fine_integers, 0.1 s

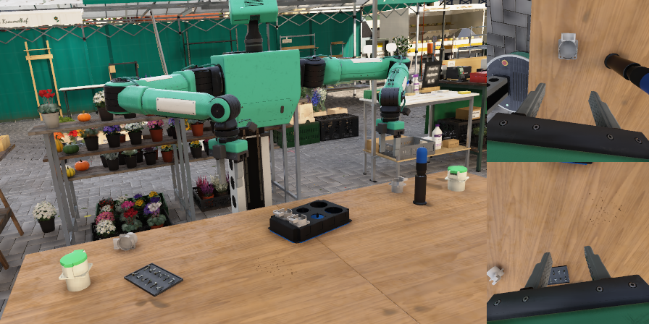R 605 -300 242, 0 0 -100, 87 50 0, 53. L 392 404 179, 0 0 -100, 100 1 0, 71. Base. Camera 1671 -597 600, -92 29 -27, 32 94 -7
60540,-29995,24155,15710,27198,-40,5288,39182,40428,17916,22122,22305,-88,7100,0,0,0

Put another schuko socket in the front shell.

60552,-30005,24143,15710,27200,-41,5288,38279,44597,15348,20940,23415,45,7100,1,0,1
